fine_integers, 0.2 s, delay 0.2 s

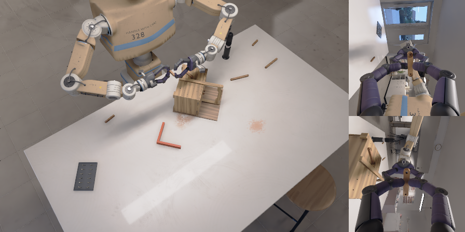R 398 -63 1069, 2 100 2, 0 -2 100, 6, tips 0 -13 129, 0 10 130. L 415 -53 1060, 0 -100 1, 1 1 100, 22, tips 0 19 130, 0 -19 131. Base. Camera 1191 -621 2135, -44 33 -84, 59 81 0
39830,-6292,106923,260,21869,22340,634,0,-1265,12936,0,1029,13019,41549,-5292,105982,15604,62,-62,2208,0,1940,12975,0,-1928,13075,0,0,0

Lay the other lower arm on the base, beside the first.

39825,-6285,106926,262,21870,22340,0,0,-489,12502,0,-350,12192,42069,-6181,106767,15782,279,-3,2181,0,1996,13057,0,-1859,13108,3,-5,0
